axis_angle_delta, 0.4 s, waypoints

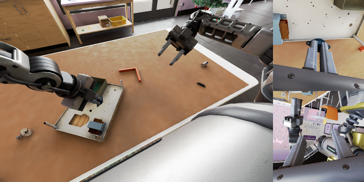R 354 -280 1012, -35 87 -35, -81 -47 -35, 50. L 361 33 890, 11 -29 -95, 68 -67 29, 7. Base. Head -25 54. Camera 106 -31 1239, 53 -25 -81, -42 -91 0

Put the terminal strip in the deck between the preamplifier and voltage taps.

right position: -2.5 -8.9 -4.0; rotation: -0.41 -0.64 0.65 29.6
left position: -1.3 1.6 -6.1; rotation: 0.84 0.38 0.39 19.1; gripper: 0.5
base: 0.0 0.0 0.0
head: 0.1 0.0
